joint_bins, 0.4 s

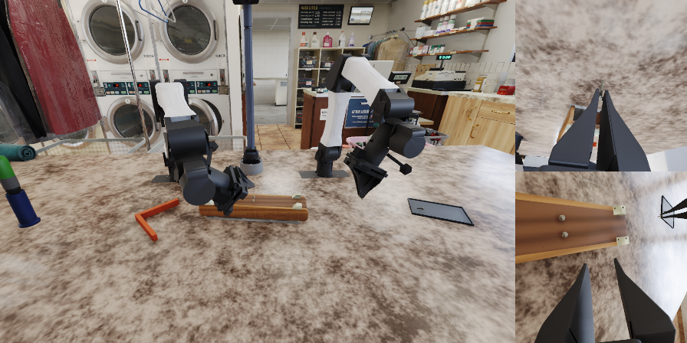R joints 22 42 66 73 37 15, 381 -16 878, -30 74 -60, 4 63 77, 28. L joints -10 5 110 67 64 -100, 350 316 831, 4 -44 -90, 100 2 3, 6. Camera 922 -11 1167, -91 4 -41, 5 100 -1

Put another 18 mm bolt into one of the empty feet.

145 156 97 114 104 189 95 153 133 128 111 61 155 12
